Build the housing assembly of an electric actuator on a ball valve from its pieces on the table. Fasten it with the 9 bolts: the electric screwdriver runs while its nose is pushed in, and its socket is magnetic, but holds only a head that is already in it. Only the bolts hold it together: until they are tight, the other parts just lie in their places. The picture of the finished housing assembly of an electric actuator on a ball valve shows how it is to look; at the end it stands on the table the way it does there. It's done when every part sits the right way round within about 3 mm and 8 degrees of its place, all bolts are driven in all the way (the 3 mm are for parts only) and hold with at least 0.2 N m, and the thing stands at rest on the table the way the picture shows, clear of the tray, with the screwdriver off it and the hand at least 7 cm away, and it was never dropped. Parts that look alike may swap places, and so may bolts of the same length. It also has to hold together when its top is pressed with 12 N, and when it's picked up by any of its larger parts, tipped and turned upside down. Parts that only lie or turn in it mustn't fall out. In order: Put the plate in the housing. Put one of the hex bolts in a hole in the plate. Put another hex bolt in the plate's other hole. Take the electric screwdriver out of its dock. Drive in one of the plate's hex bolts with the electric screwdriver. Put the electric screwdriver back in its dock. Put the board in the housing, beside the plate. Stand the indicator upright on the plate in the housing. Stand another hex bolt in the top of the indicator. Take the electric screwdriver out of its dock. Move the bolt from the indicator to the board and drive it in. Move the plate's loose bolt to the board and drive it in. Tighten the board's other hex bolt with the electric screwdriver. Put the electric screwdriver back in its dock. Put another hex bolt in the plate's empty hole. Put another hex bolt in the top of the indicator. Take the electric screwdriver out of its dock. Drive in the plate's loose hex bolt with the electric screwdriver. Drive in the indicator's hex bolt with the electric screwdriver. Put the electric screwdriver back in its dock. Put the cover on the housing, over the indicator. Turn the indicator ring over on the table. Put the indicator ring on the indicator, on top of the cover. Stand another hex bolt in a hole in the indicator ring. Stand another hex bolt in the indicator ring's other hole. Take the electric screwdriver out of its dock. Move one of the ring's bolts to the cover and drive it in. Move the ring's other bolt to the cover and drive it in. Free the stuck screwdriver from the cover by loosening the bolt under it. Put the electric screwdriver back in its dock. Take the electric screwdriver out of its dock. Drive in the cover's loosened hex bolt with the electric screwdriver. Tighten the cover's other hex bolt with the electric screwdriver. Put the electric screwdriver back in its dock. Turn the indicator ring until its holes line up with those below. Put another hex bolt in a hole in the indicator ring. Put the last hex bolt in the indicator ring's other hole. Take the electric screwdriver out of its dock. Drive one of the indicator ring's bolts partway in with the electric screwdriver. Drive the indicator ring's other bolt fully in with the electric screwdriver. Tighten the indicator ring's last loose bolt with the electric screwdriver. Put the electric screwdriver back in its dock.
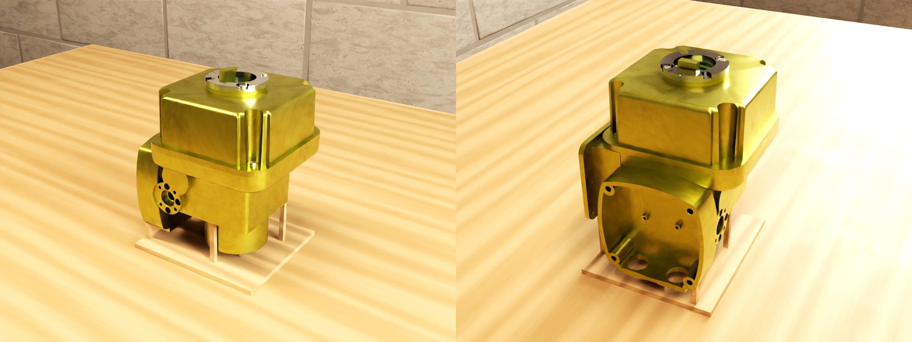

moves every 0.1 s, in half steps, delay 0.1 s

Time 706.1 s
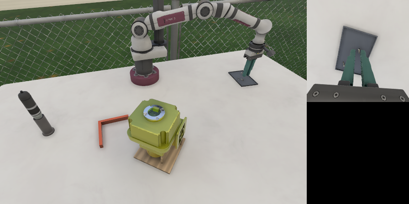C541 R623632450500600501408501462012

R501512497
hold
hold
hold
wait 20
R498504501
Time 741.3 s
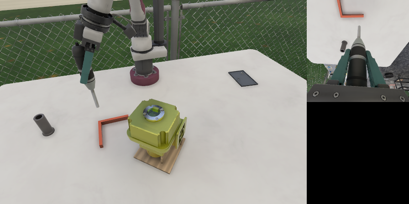C541 R455563352458590492519500402036

R600468475499474498500
R602468474500474500500
R604466473500474500500
R605468475501472497500
R607468479501470497500
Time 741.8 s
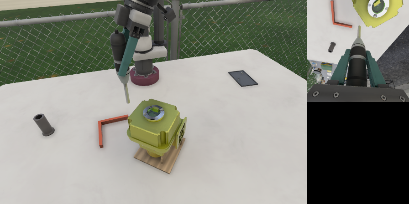C541 R481555346461591483541501409036

R599474481499474498500
R588480482499476498500
R566492487499482498500
R542504493499488498500
R521508498
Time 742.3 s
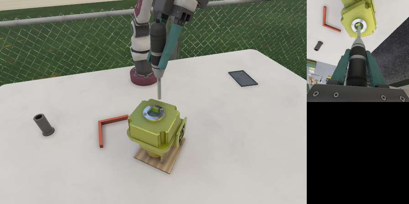C541 R501551343466591476557500418036

R509508500500496500500
R504506498500498500500
hold
hold
hold
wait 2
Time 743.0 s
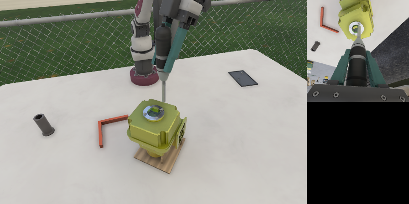C541 R502553342466591475558500419036

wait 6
R498500501
R498502501
R497508499
R495512498
R496512500
R497508499
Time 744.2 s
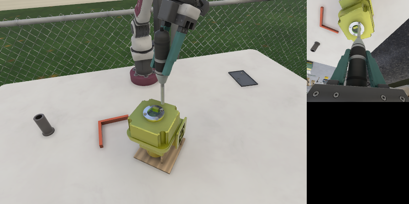C541 R501555342466591476558500419036

hold
R500500500
hold
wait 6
R500502500
R501506502
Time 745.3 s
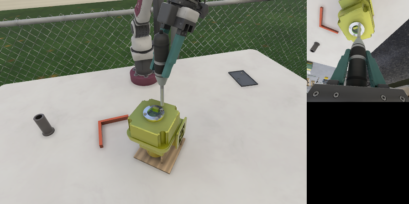C541 R501556342466591475558500419036

R499508503
R500506500
R500506500
R500506500
R500506500
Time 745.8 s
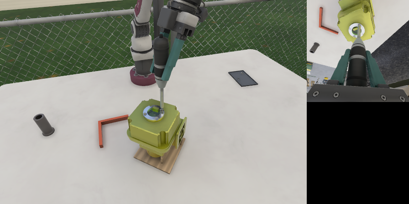C541 R501559342466591476558500419036

R500504500
R500504500
hold
R501502502
hold
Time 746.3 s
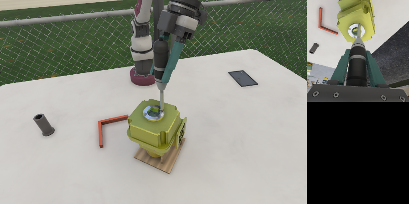C541 R501560342466591475558500419036

R501500502
hold
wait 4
R500504500
R500506500
hold
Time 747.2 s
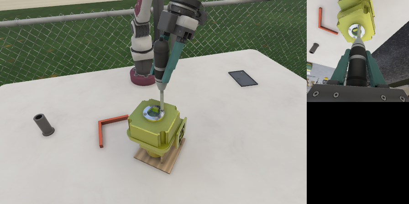C541 R501560342466591475558500419036

R498506501
hold
R500504500
R500502500
R500500500
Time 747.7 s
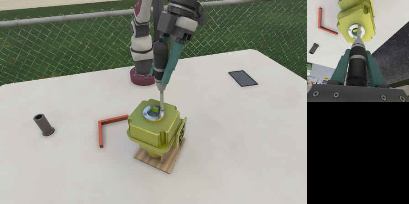C541 R501561342467591475558499419036

hold
R500500500
hold
hold
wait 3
R500498500
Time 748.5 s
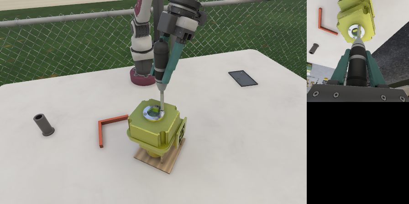C541 R501561342467591475558499419036

R500496500
R498492501
R498488501
R500484500
R500480500
R501476502
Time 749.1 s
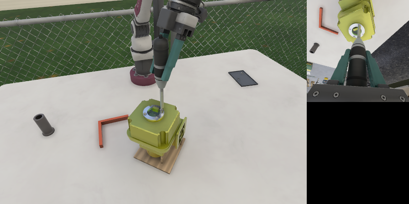C541 R501558342466591476558500419036

R501474502
R500478500
R499484498
hold
hold
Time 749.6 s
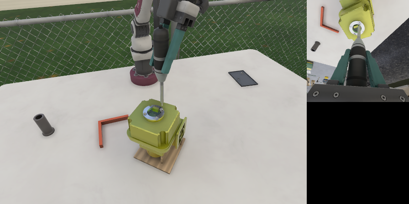C541 R501553342467591475558500419036

hold
hold
hold
hold
hold
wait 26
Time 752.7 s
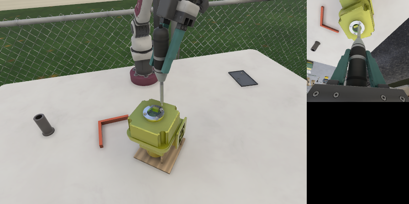C541 R501553342466591475558500419036

hold
hold
hold
hold
hold
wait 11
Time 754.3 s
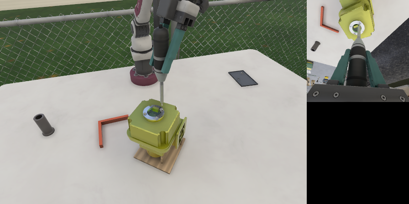C541 R501553342466591475558500419036

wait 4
R503496501
R506496503500502500500
R516498505500504500500
R530500509500508500500
R539506513500510500500
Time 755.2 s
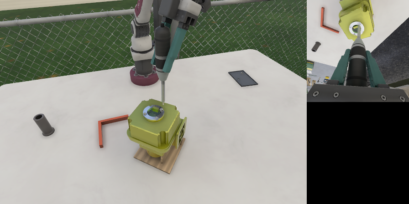C541 R503553343466591476557500418036

R543512516498510501500
R539516513500510500500
R526516511
R515514506499504498500
R505510502
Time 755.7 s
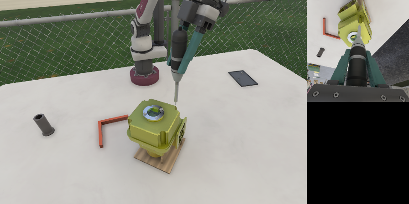C541 R512557346464591479550500413036

R503506501500500500500
R500502500
hold
hold
hold
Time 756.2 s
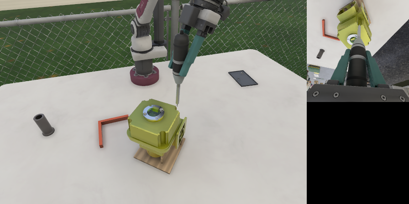C541 R513558346464591479550499413036

hold
hold
hold
hold
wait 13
R500502500
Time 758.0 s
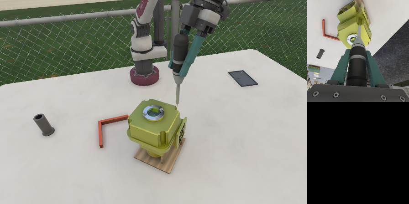C541 R513558346464591479550499413036

R500508500
R500512500
R500520500
R500528500
R500534500
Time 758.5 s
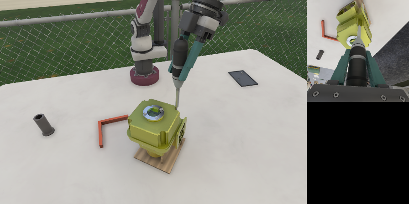C541 R512563346464591479550499413036

R500536500
R501534502
R501532502
R501522502
R500512500
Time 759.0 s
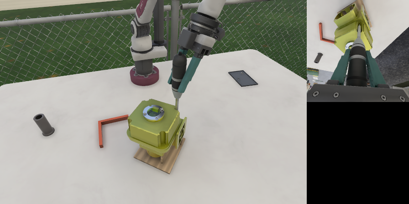C541 R513572346464591479550499413036

R500506500
R500502500
R500502500
R500502500
R503502501
